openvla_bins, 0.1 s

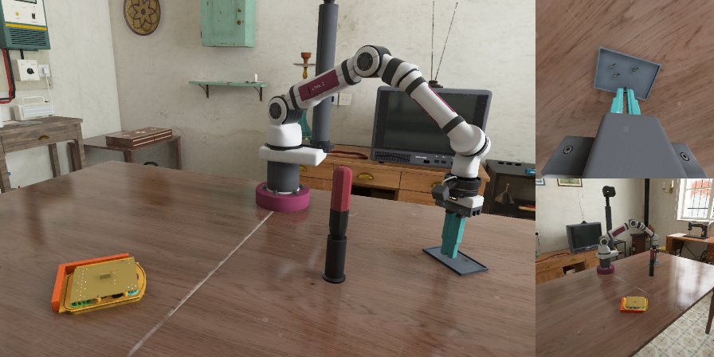R 402 160 798, -2 95 30, 49 27 -83, 6. Camera 416, 2 -95 -30

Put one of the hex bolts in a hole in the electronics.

115 127 117 128 131 131 0
